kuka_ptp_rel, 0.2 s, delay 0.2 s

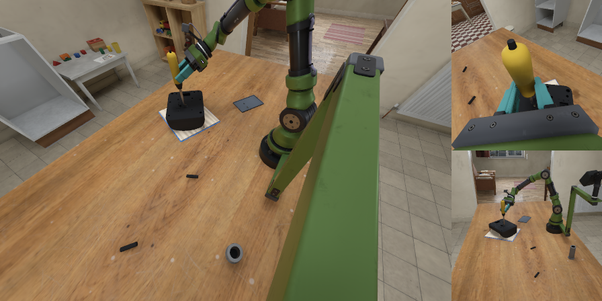R joints 13 18 -8 109 51 74 42, 468 18 227, 49 70 -53, 82 -57 0, 33. Camera 16 436 537, 29 -51 -81, -87 -49 0

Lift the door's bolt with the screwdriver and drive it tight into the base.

PTP_REL {A1 0.25, A2 0.28, A3 -0.01, A4 0.30, A5 0.18, A6 0.04, A7 -0.71}
GRIP(1.4)
